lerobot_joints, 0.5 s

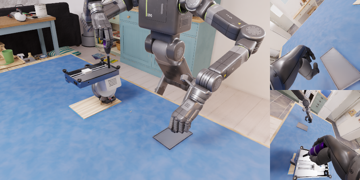R joints 66 15 -49 97 71 -88 -3, 448 35 313, -4 1 -100, 34 94 0, 28, tips 17 27 125, 23 70 125, 6 69 125, -10 43 56, -22 42 51. L joints 28 70 -43 82 79 -37 -7, 473 486 74, 0 0 -100, -98 18 0, 4, tips 17 -33 106, 18 -60 108, 7 -43 74, -10 -40 66, -22 -40 59. Torso joints 343. Base. Camera 1058 834 621, -62 -62 -49, -71 70 0
{"right_j1.pos": 66.2, "right_j2.pos": 15.4, "right_j3.pos": -48.5, "right_j4.pos": 97.2, "right_j5.pos": 70.5, "right_j6.pos": -87.9, "right_j7.pos": -2.6, "right_grip.pos": 29, "right_thumb_x.pos": 16.6, "right_thumb_y.pos": 26.7, "right_thumb_z.pos": 124.6, "right_index_x.pos": 22.8, "right_index_y.pos": 69.9, "right_index_z.pos": 124.8, "right_middle_x.pos": 5.6, "right_middle_y.pos": 69.2, "right_middle_z.pos": 124.7, "right_ring_x.pos": -10.0, "right_ring_y.pos": 42.9, "right_ring_z.pos": 56.3, "right_little_x.pos": -21.9, "right_little_y.pos": 41.7, "right_little_z.pos": 51.3, "left_j1.pos": 28.1, "left_j2.pos": 70.5, "left_j3.pos": -43.5, "left_j4.pos": 82.0, "left_j5.pos": 78.8, "left_j6.pos": -36.7, "left_j7.pos": -7.4, "left_grip.pos": 4, "left_thumb_x.pos": 17.2, "left_thumb_y.pos": -33.3, "left_thumb_z.pos": 106.3, "left_index_x.pos": 18.1, "left_index_y.pos": -60.5, "left_index_z.pos": 108.2, "left_middle_x.pos": 6.6, "left_middle_y.pos": -43.3, "left_middle_z.pos": 73.9, "left_ring_x.pos": -9.9, "left_ring_y.pos": -40.0, "left_ring_z.pos": 66.1, "left_little_x.pos": -21.7, "left_little_y.pos": -39.6, "left_little_z.pos": 59.3, "t1.pos": 342.5, "forward.pos": 0.0, "left.pos": 0.0, "turn_left.pos": 0.0}

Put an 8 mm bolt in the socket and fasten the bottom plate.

{"right_j1.pos": 65.6, "right_j2.pos": 15.5, "right_j3.pos": -48.8, "right_j4.pos": 97.3, "right_j5.pos": 70.1, "right_j6.pos": -87.5, "right_j7.pos": -2.8, "right_grip.pos": 13, "right_thumb_x.pos": 18.5, "right_thumb_y.pos": 59.6, "right_thumb_z.pos": 111.6, "right_index_x.pos": 21.2, "right_index_y.pos": 54.3, "right_index_z.pos": 120.6, "right_middle_x.pos": 5.5, "right_middle_y.pos": 52.2, "right_middle_z.pos": 117.6, "right_ring_x.pos": -10.0, "right_ring_y.pos": 42.9, "right_ring_z.pos": 56.1, "right_little_x.pos": -21.6, "right_little_y.pos": 41.6, "right_little_z.pos": 51.6, "left_j1.pos": 28.1, "left_j2.pos": 70.4, "left_j3.pos": -43.5, "left_j4.pos": 81.9, "left_j5.pos": 78.8, "left_j6.pos": -36.7, "left_j7.pos": -7.4, "left_grip.pos": 3, "left_thumb_x.pos": 17.2, "left_thumb_y.pos": -33.4, "left_thumb_z.pos": 106.3, "left_index_x.pos": 18.1, "left_index_y.pos": -60.2, "left_index_z.pos": 108.1, "left_middle_x.pos": 6.5, "left_middle_y.pos": -42.9, "left_middle_z.pos": 73.5, "left_ring_x.pos": -9.9, "left_ring_y.pos": -40.0, "left_ring_z.pos": 66.2, "left_little_x.pos": -21.6, "left_little_y.pos": -39.6, "left_little_z.pos": 59.3, "t1.pos": 342.5, "forward.pos": 0.0, "left.pos": -0.2, "turn_left.pos": 0.0}
